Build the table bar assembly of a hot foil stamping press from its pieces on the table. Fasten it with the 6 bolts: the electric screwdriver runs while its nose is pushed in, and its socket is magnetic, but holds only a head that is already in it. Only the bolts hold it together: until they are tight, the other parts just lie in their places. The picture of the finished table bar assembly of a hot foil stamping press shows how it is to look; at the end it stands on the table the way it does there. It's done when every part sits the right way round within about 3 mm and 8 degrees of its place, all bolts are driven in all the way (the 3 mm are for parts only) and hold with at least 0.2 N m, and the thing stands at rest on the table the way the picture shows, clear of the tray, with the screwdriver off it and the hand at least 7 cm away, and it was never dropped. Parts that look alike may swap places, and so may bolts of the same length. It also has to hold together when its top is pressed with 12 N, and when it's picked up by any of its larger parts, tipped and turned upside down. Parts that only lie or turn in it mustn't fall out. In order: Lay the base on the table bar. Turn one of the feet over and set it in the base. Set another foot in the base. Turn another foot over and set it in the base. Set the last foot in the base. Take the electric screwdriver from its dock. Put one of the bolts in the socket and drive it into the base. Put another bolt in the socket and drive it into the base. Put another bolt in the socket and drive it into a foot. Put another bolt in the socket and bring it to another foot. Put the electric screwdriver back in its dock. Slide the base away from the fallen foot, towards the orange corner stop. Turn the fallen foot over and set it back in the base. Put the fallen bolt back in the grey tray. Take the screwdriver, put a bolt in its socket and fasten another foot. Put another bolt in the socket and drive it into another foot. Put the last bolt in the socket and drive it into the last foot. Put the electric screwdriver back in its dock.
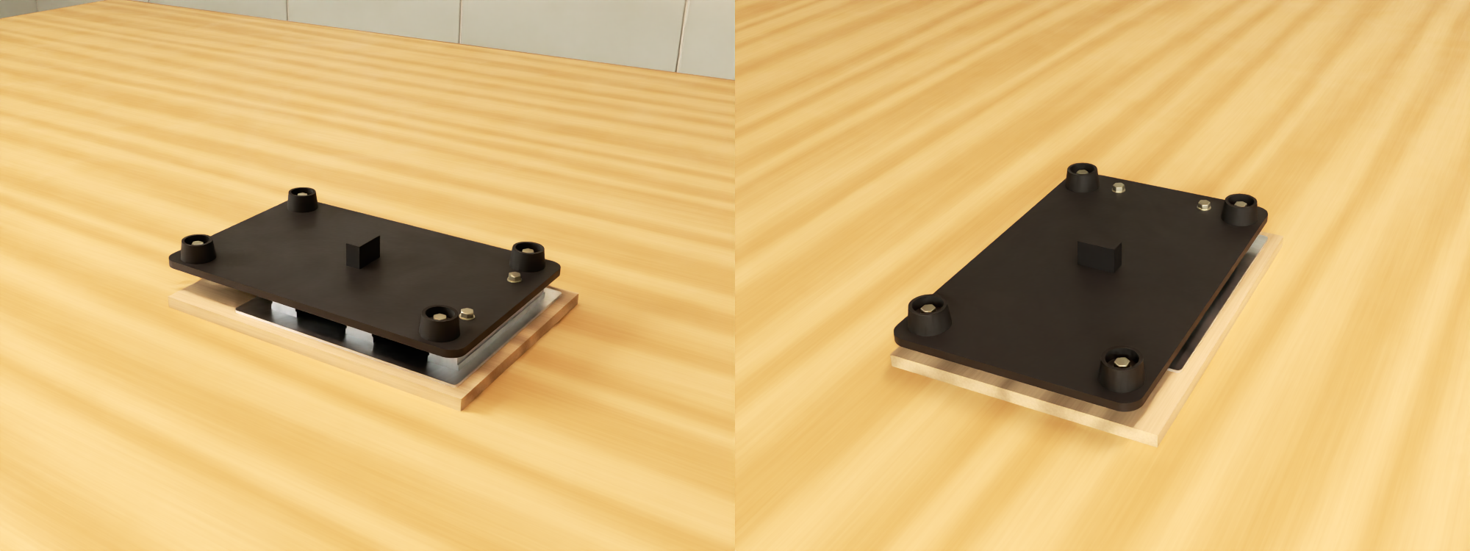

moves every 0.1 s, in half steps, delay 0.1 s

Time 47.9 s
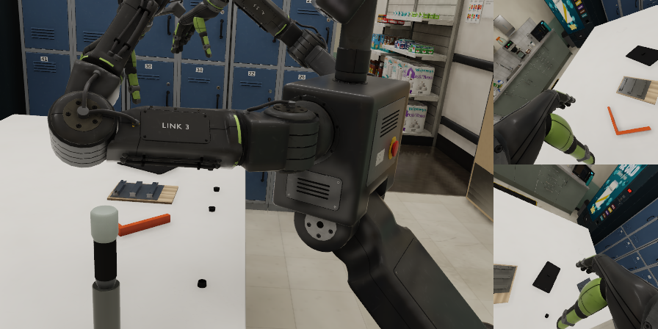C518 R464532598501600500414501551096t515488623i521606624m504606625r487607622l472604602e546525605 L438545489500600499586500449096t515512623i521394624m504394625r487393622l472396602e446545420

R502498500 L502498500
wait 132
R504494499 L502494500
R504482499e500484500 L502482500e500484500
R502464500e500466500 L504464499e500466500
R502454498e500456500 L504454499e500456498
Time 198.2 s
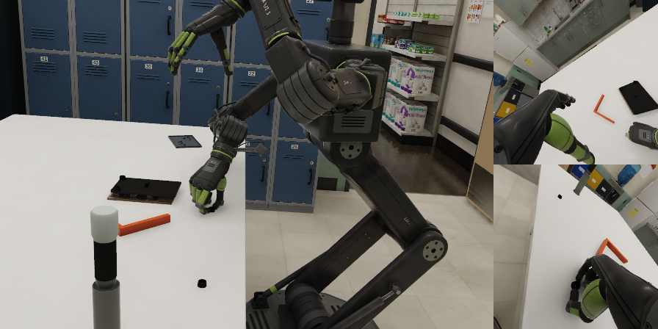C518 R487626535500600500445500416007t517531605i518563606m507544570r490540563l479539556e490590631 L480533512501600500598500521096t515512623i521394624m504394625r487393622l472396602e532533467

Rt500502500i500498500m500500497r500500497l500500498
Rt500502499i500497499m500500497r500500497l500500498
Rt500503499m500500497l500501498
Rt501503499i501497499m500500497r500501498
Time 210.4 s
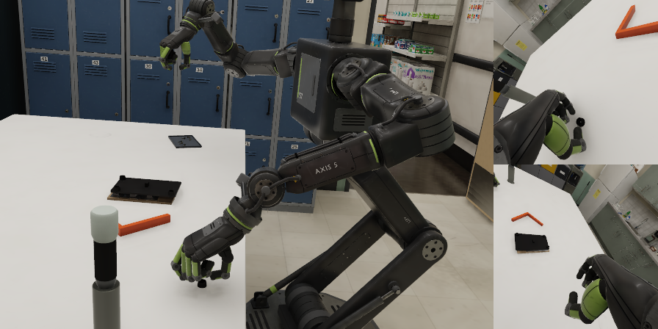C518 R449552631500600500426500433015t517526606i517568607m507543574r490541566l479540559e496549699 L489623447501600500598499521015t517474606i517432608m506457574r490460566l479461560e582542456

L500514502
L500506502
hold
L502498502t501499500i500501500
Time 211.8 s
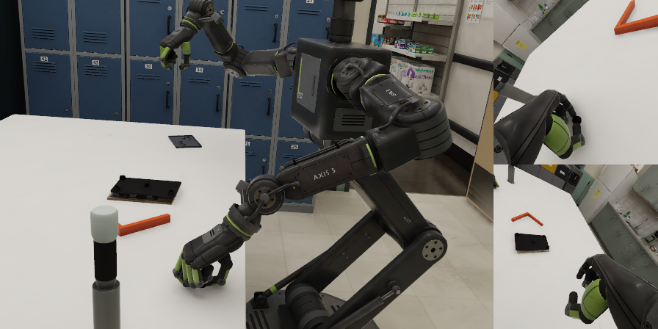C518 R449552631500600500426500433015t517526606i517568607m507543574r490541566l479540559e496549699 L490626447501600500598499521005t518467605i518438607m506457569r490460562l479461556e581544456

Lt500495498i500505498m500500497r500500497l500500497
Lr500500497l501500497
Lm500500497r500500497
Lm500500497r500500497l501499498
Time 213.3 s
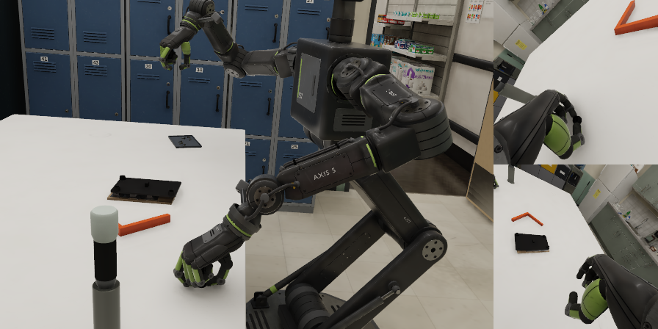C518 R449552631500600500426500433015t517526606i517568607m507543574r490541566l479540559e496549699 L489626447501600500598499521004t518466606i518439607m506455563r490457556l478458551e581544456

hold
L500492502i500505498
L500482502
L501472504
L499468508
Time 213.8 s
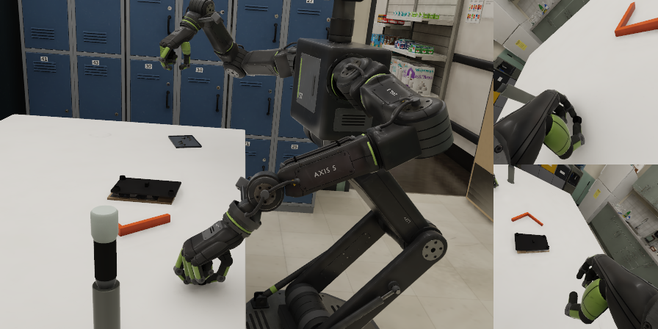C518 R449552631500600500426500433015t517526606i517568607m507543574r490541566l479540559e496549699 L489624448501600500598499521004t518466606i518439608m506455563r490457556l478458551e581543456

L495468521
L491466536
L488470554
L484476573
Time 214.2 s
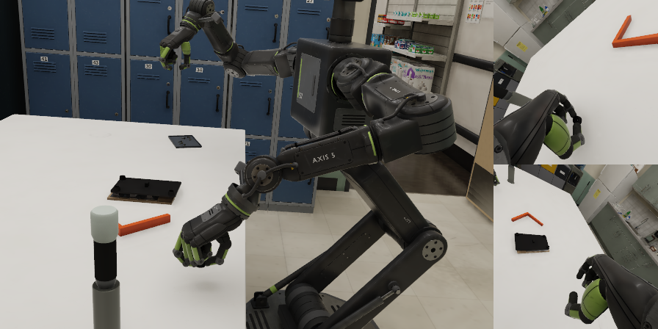C518 R449552631500600500426500433015t517526606i517568607m507543574r490541566l479540559e496549699 L488617453501600500598499521004t518466606i518440608m506455563r490457556l478458551e583541456

L482480583
L478480588
L475480591
L477482590
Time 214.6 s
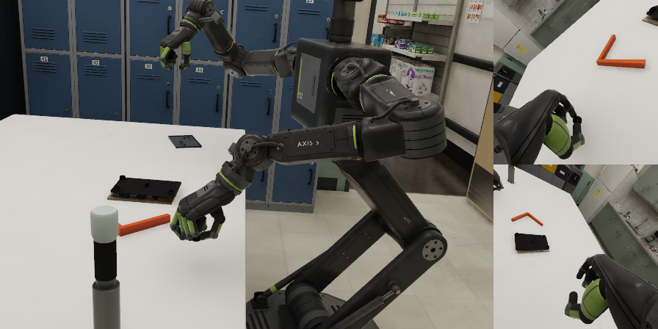C518 R449552631500600500426500433015t517526606i517568607m507543574r490541566l479540559e496549699 L483612474501600500598500521004t518466606i518440608m506455563r490457556l478458551e577546456

L477482590e452524501
L477480594
L475480596
L478486600t500496498
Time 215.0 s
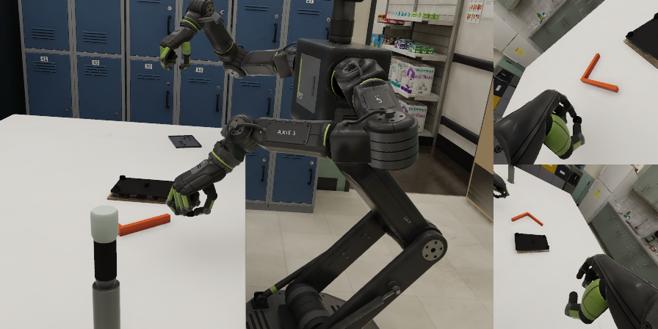C518 R449552631500600500426500433015t517526606i517568607m507543574r490541566l479540559e496550699 L478609492500600500598500521004t518466606i518440608m506455563r490457556l478458551e569550456

L480490598
L479492594e419534524
Re500494502 L479496592
L479502592
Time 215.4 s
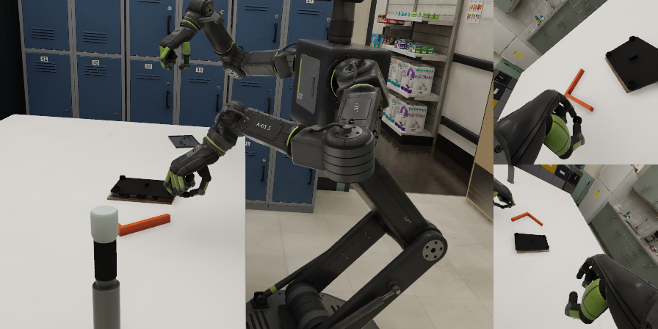C518 R448552631500600500426500433015t517526606i517568607m507543574r490541566l479540559e496549699 L473607515500600500598500521004t518466606i518440608m506455563r490457556l478458551e548561462

L479506592
L477508590
L477508592
L481508596e427526567
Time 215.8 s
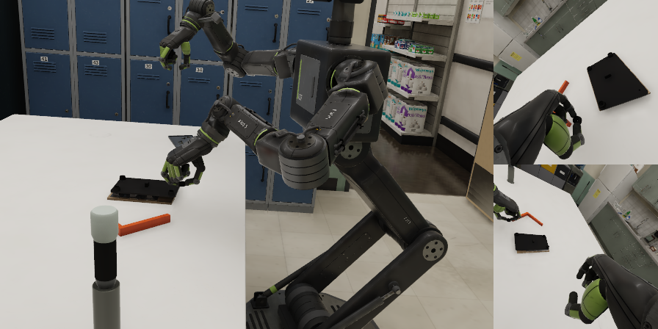C518 R448552631500600500426500433015t517526606i517568607m507543574r490541566l479540559e496549700 L468609533500600500598500521004t518466606i518440608m506455563r490457556l478458551e534567471

L483506595
L481504592
L482506583
L484504569e456508559
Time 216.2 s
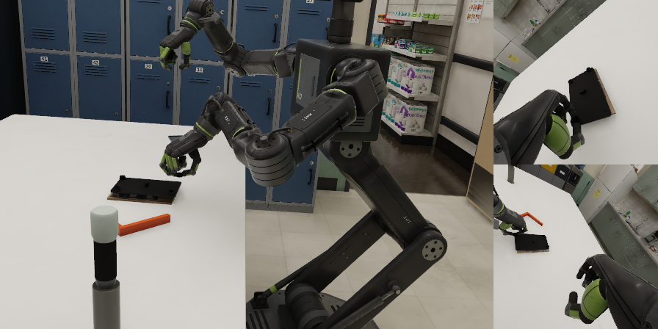C518 R448552631500600500426500433015t517526606i517568607m507543574r490541566l479540559e496549700 L463611556500600499598500521004t518466606i518440608m506455563r490457556l478458551e517574491

L489508550
L493512533500500502500
L499512518
L501506508
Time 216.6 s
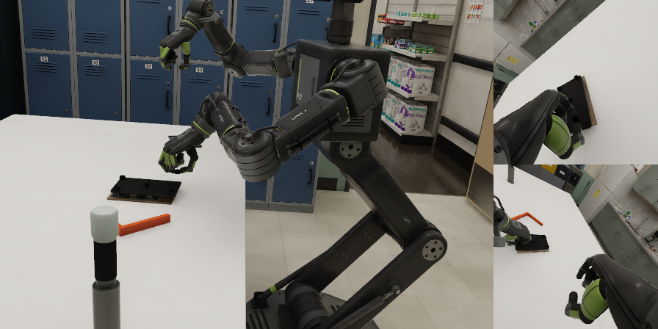C518 R448552631500600500426500433015t517526606i517568607m507543574r490541566l479540559e496549700 L461613565500600499598500521004t518466606i518440608m506455563r490457556l478458551e512575498

hold
hold
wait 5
L502502498
L499514496
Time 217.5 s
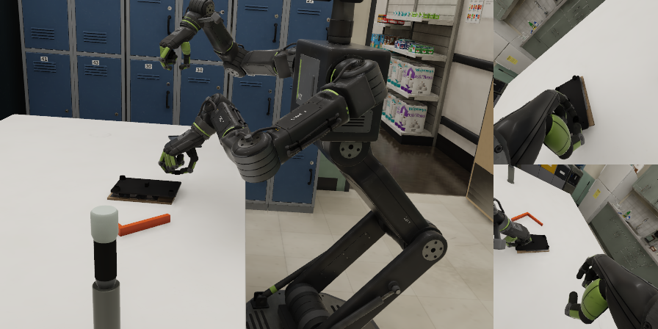C518 R448552631500600500426500433015t517526606i517568607m507543574r490541566l479540559e496549700 L461614565500600499598500521004t518466606i518440608m506455563r490457556l478458551e512575499

L497524494
L497520494
L499512496
L500508498
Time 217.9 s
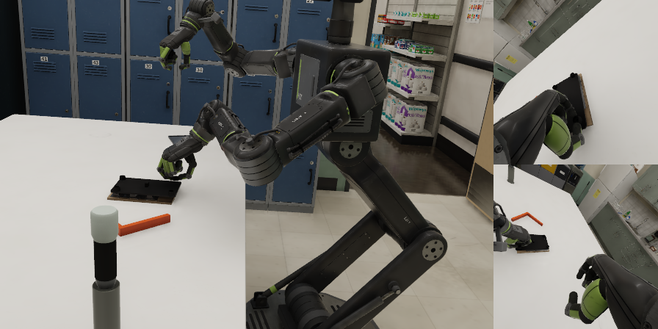C518 R448552631500600500426500433015t517526606i517568607m507543574r490541566l479540559e496549700 L460618564500600499598500521004t518466606i518440608m506455563r490457556l478458551e513577498

L502506500
L502504500
L502500500
hold
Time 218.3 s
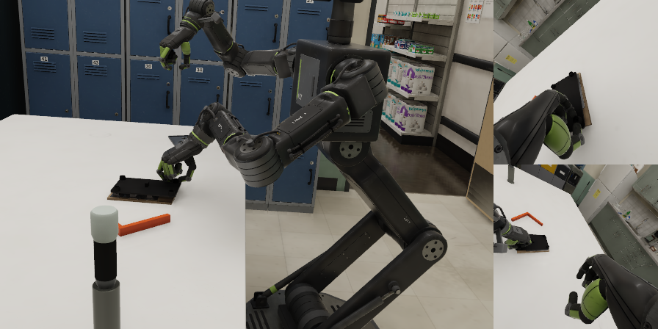C518 R448552631500600500426500433015t517526606i517568607m507543574r490541566l479540559e496549700 L460620564500600499598500521004t518466606i518440608m506455563r490457556l478458551e514578498

hold
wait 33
Lt499496499
hold
Lt500496499
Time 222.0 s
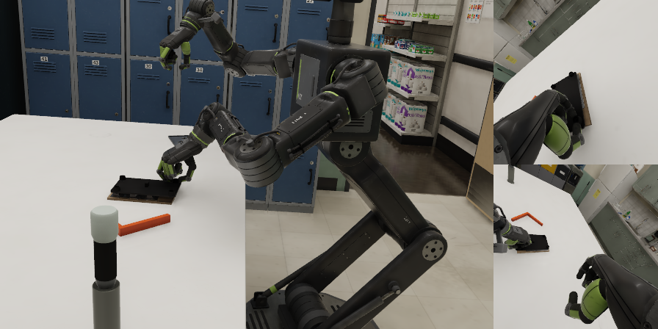C518 R448552631500600500426500433015t517526606i517568607m507543574r490541566l479540559e496549700 L460620564500600499598500521004t517466606i518440608m506455563r490457556l478458551e514578498

hold
hold
Lt501496498
hold
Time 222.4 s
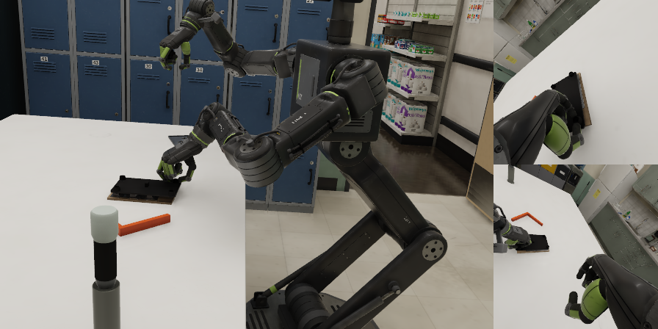C518 R448552631500600500426500433015t517526606i517568607m507543574r490541566l479540559e496549700 L460620564500600499598500521004t517466606i518440608m506455563r490457556l478458551e514578498

hold
hold
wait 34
L504498499
L506496499
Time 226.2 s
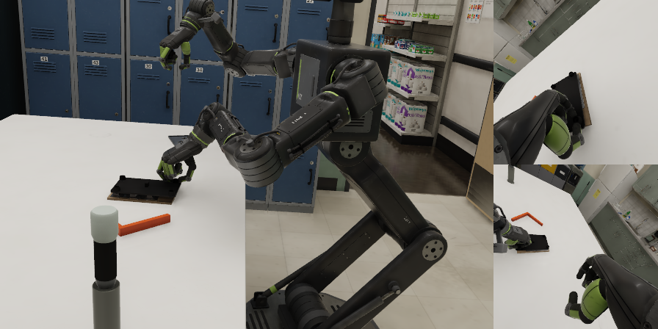C518 R448552631500600500426500433015t517526606i517568607m507543574r490541566l479540559e496549700 L460620565500600499598500521004t517466606i518440608m506455563r490457556l478458551e514578498

L506496499
Lt501497499i501503499
Lt500499500i500501500
Lt500501500i500499500
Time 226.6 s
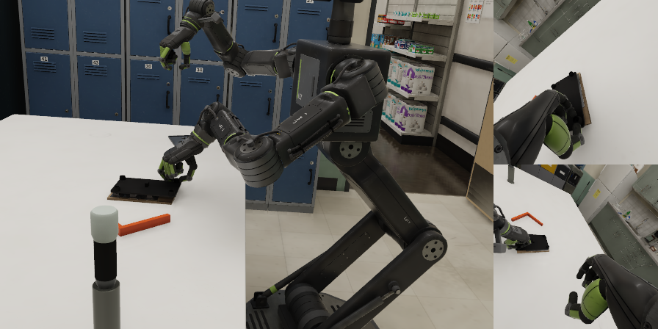C518 R448552631500600500426500433015t517526606i517568607m507543574r490541566l479540559e496549700 L461619565500600499598500521004t518466606i518440608m506455563r490457556l478458551e514578498

Lt500504500i500496499
Lt500504500
Lt500502500m500500501
Lt500504500i499496500m500501505r500501502l500501501
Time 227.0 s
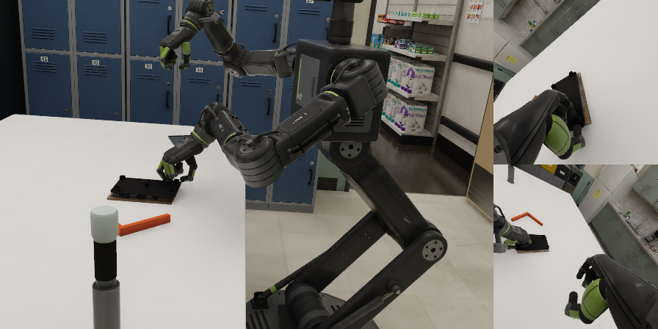C518 R448552631500600500426500433015t517526606i517568607m507543574r490541566l479540559e496549700 L461619565500600499598500521010t518470607i518436607m506455563r490457556l478458551e514578498

Li499496501m500502507r500502506l501502505
Lm500501507r500501504l500502504
Lm500500506r500501506l501501506
L502496498r500501505
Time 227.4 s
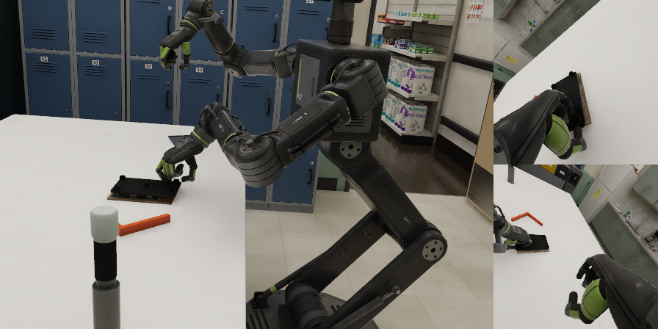C518 R448552631500600500426500433015t517526606i517568607m507543574r490541566l479540559e496549700 L461619565500600499598500521014t518473606i517432608m506457571r490458560l478460555e514578498

L504484497r500502503l501500504
L504470497m500500501r500500502
L502458498m500500501r500500501
L502456498e486476498
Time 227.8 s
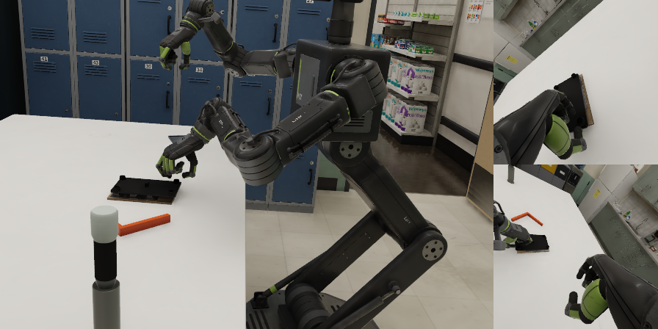C518 R448552631500600500426500433015t517526606i517568607m507543574r490541566l479540559e496549700 L461615564500600499598500521014t518474606i517432608m506457574r490460565l479461560e513577498

L502462500
L502472502
hold
hold
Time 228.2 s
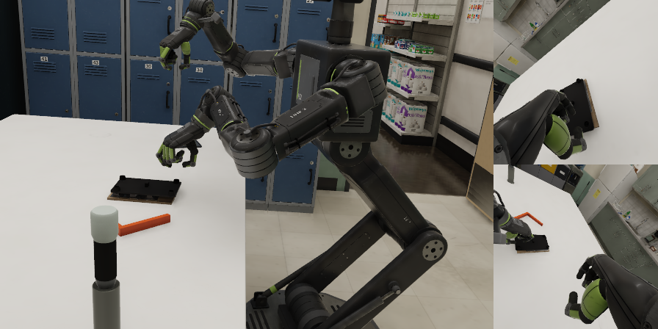C518 R448552631500600500426500433015t517526606i517568607m507543574r490541566l479540559e496549700 L461608565500600499598500521014t518474606i517432608m506456574r490460566l479461560e511573498

L502498498
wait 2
Lt500501500
Lt500504505i499495507m500500506r500501502
Lt500514514i500483515m499495524r500502515l501502506
Lt501525517i501471515m498470544r499490540l500499528
Lt499531510i503473508m497447541r497450552l496473546
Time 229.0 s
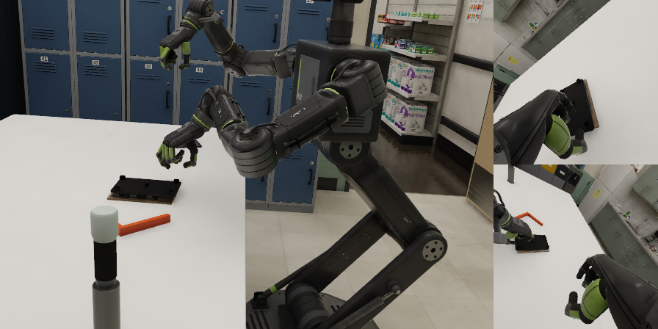C518 R448552631500600500426500433015t517526606i517568607m507543574r490541566l479540559e496549700 L461608565500600499598500521024t518479613i516424617m507457584r490462571l479461562e511573498

Lt499523503i504485502m498451523r498434536l492438534
Lt497511499i503493499m501467505r499448511l493439510
Lt498504499m501485500r500480499
Lr500493499
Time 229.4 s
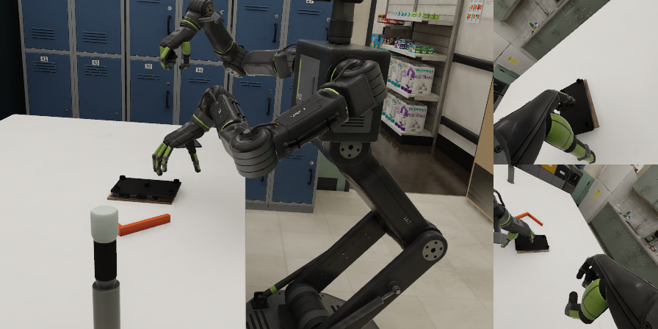C518 R448552631500600500426500433015t517526606i517568607m507543574r490541566l479540559e496549700 L461608565500600499598500521096t516511624i520397625m503401626r487400623l472407607e511573498

hold
Ll500499500
Ll500499500
hold
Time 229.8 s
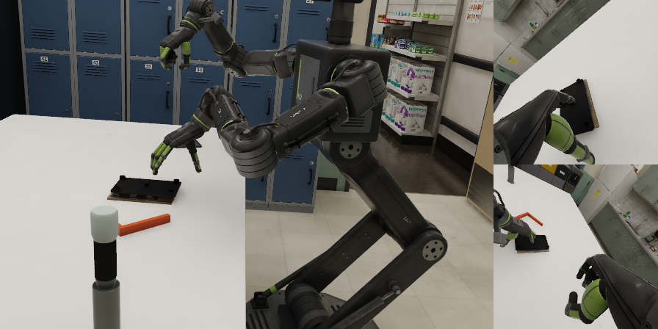C518 R448552631500600500426500433015t517526606i517568607m507543574r490541566l479540559e496549700 L461608565500600499598500521096t515512623i521395624m504394625r487393622l472396602e511573498

Rt500501500
R501502508t500502500i500499500 L502494488
R501508522500502500500t500504499i500496499m500500498r500500498l500500499 L502490471500502500500
R499516536500504500500t500507498i501493498m500500497r500500497l500500497 L501486453500504500500
R499524549500504500500t501511496i502490496m500500497r500500497 L503484437500506500500
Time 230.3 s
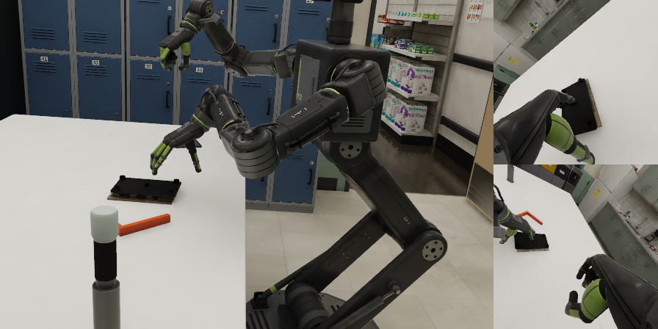C518 R448553635500600500425500433011t518529606i518566607m507543573r490541565l479540559e500549703 L461607560500600499598500520096t515512623i521395624m504394625r487393622l472396602e513572493

R497532561500504500500t501511496i502490496m500500497r500500497l501500498 L503482423494506499500
R494538572500506500500t501508497i501493498m500500497r500500497l501501498 L500476415485506496500
R493542578500506500500t500503500i500498501m500500497r500500497l501501498 L497476411477506493500e518458459
R493546578500506500500t499491504i499505505m499500505r500500505l500499504 L497480409471506494500
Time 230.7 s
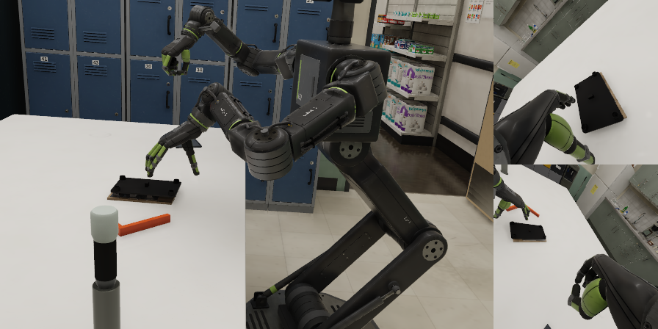C518 R447561649500600500423500436000t519541602i519555603m507543569r490541561l479540555e515547713 L460603543502600492599499516096t515512623i521395624m504394625r487393622l472396602e519565482

R492548574500506500500t499492504m500500503r500500503l499499502 L497482408467506495500
R494546570502506500500t499496503i499502503m500500505r500500504l500499504 L499484407467506493500
R494546570502506502500t500500501i500499500 L501480407469506492500
R496552569500506502500t501504498i501495498m500500499r500500499l501500500 L503476407469506492500e524464470
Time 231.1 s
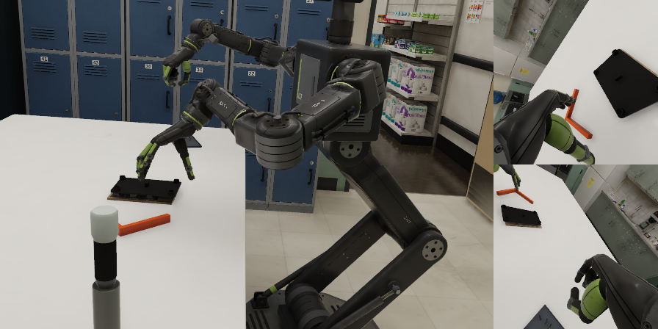C518 R445571664501600500420501439003t518534606i518560608m506543572r490540564l479539558e526540717 L459599525505595470599498512096t515512623i521395624m504394625r487393622l472396602e523560477

R496556571500506500500t500501500i500499500m500501501r500500501l500500501 L503476405469506492500
R492558572500506500500 L504480402467508493500
R492556568500506500500i499502501l500500501 L502486401467508495500
R495552561500506502500 L496488402469506494500
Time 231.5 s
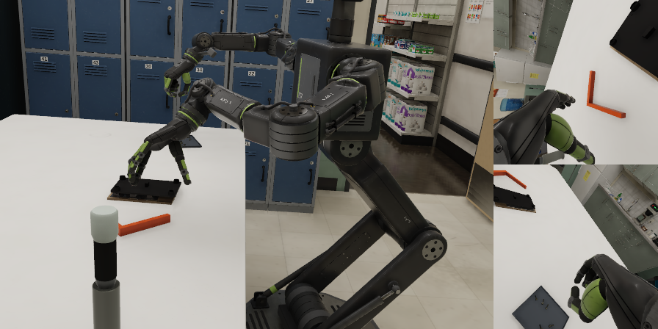C518 R444584679500600500418500443000t518536606i519558608m507544574r490540566l479539560e533531719 L460595503508585448600495507096t515512623i521395624m504394625r487393622l472396602e529553470

R497546551 L497492406469506494500
R498540543500504500500 L499494409467506495500e524484482
R499532535 L499496407467504495500
R502524528502502500500 L498496403469504492500
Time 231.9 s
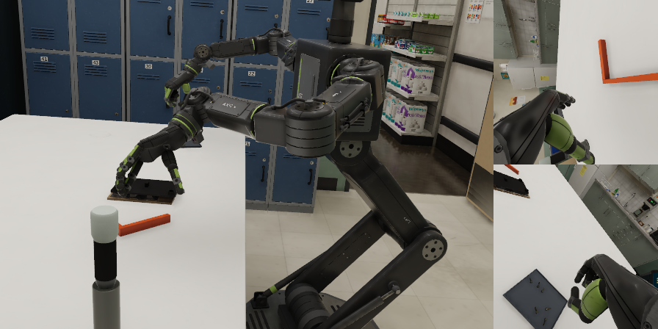C518 R442596693500600499416500446001t518536606i518559608m507544575r490540566l479539560e534532719 L458592479509567426600491504096t515512623i521395624m504394625r487393622l472396602e536549465

R503512518 L498496403469506492500
R503504506 L499500407469506494500
L501502405467506495500
L500500403467506495500e523494491
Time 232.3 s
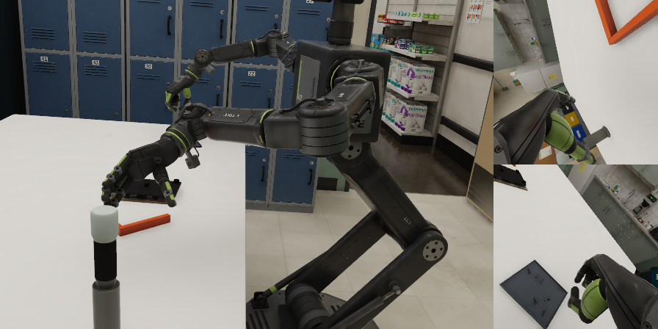C518 R442598696500600500415500447001t518535606i518559608m507544575r490540566l479539560e534532719 L457591460509550414599487503096t515512623i521395624m504394625r487393622l472396602e541549463

L498502401469504494500
L494502402469504496500
L499506405469504494500
L503504407469506494500
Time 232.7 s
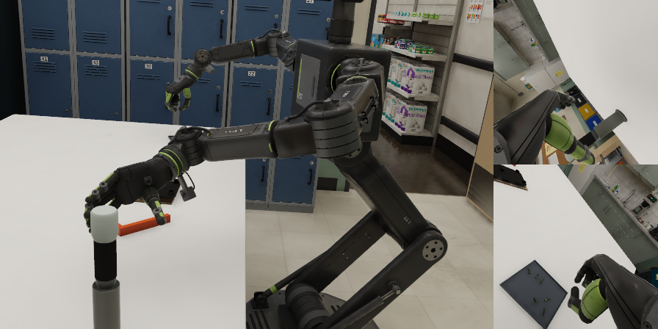C518 R442598696500600500415500447001t518535606i518559608m507544575r490540566l479539560e533531719 L456591438508527404599484504096t515512623i521395624m504394625r487393622l472396602e544549461

L506502416475504495500
L506496428484504498500e508498497
L504496443492504499500
L502496457
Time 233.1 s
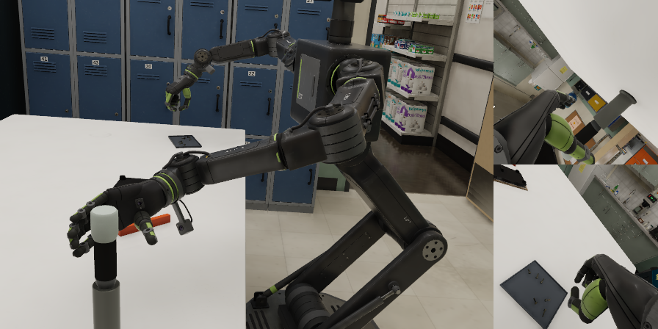C518 R442598696500600500415500447001t518535606i518559608m507544575r490540566l479539560e533531719 L456591420506508400598481504096t515512623i521395624m504394625r487393622l472396602e546550461

L501498476
hold
hold
L502496500
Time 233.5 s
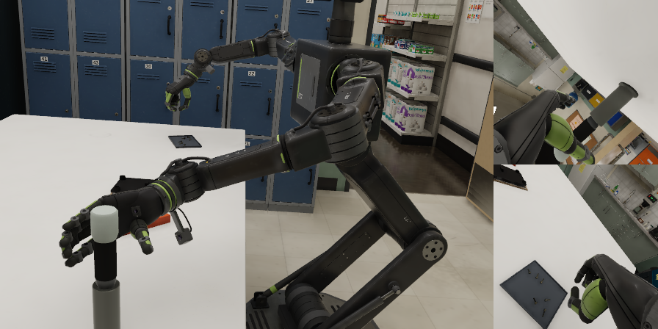C518 R442598696500600500415500447001t518535606i518559608m507544575r490540566l479539560e533531719 L456591413505507400598481503096t515512623i521395624m504394625r487393622l472396602e547550460

hold
L502498500
hold
hold
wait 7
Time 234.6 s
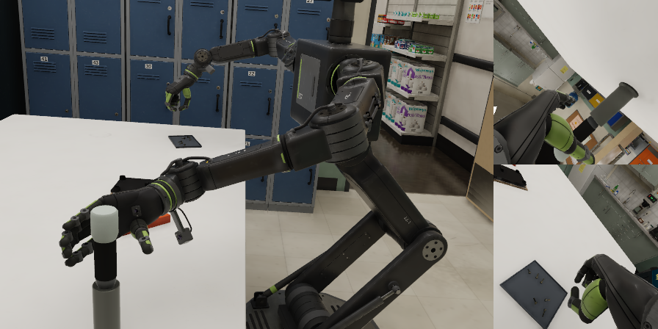C518 R442598696500600500415500447001t518535606i518559608m507544575r490540566l479539560e533531719 L456590413505507400598481503096t515512623i521395624m504394625r487393622l472396602e547550460

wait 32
L502498498
L504498483
L508498469
L512498456
L511498450500502500500
